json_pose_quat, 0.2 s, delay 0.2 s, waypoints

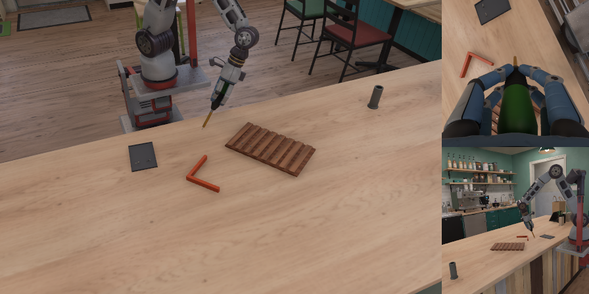R 706 131 182, 1 -44 -90, -89 40 -20, 7, tips 20 -10 145, 18 13 146, -18 13 145, -18 -12 145. Base. Camera 1757 -284 928, -70 28 -66, 38 93 0
{"arm": {"position": [0.706, 0.131, 0.182], "rotation": [0.116, 0.512, -0.829, 0.193], "gripper": 0.007, "thumb": [0.020, -0.010, 0.145], "index": [0.018, 0.013, 0.146], "middle": [-0.018, 0.013, 0.145], "ring": [-0.018, -0.012, 0.145]}, "base": [0.000, 0.000, 0.000]}

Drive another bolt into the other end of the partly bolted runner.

{"arm": {"position": [0.719, 0.190, 0.192], "rotation": [0.038, 0.445, -0.890, 0.091], "gripper": 0.000, "thumb": [0.018, 0.001, 0.140], "index": [0.019, -0.008, 0.135], "middle": [-0.017, -0.007, 0.135], "ring": [-0.017, 0.009, 0.135]}}
